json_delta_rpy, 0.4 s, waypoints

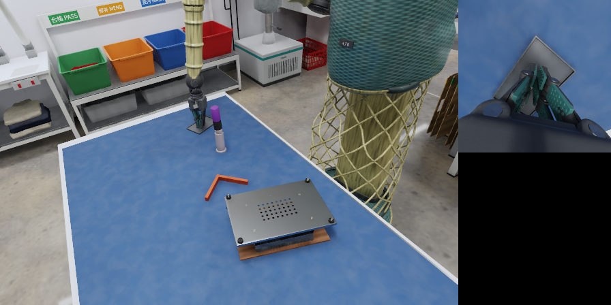R 603 -509 22, 5 4 -100, 59 -81 0, 6. Base. Camera 1186 671 831, -42 -67 -61, -81 59 -9

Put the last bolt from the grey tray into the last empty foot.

{"arm": {"position": {"x": -0.2, "y": 0.0, "z": 4.9}, "rotation": {"roll": -0.3, "pitch": 0.1, "yaw": 0.4}, "grip": 0.00}}
